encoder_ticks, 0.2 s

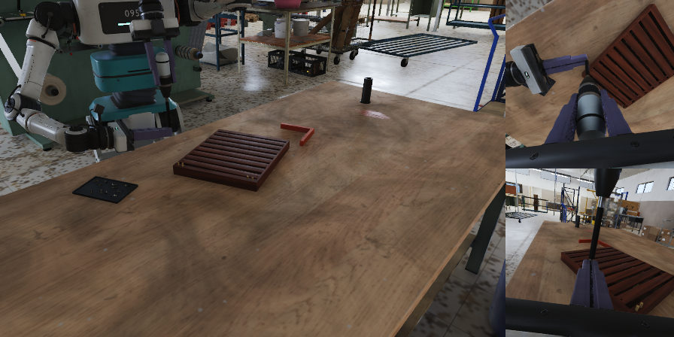R joints 21 30 -34 85 -60 64 -89, 439 -10 100, 0 99 -11, 100 0 0, 2. L joints 104 14 -85 103 -94 95 -92, 447 -1 265, 33 0 -95, 1 100 1, 37. Torso joints 338. Base. Camera 1524 -322 559, -77 44 -47, 49 87 0
2289,2389,1666,3016,1364,2778,1036,2,3229,2205,1083,3221,977,3130,1001,37,338,0,0,2048

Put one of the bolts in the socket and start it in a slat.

2289,2389,1666,3017,1364,2778,1036,0,3225,2204,1080,3224,971,3126,1006,0,338,0,0,2048
